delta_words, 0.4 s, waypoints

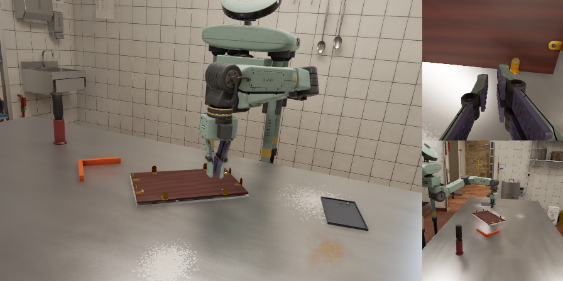R 33 313 775, -1 100 1, 91 1 41, 11. Base. Camera 403, 2 29 96, 100 -8 0

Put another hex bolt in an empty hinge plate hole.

R right 77 down 1 away 3 ccw 26 tipright 1 B500500500
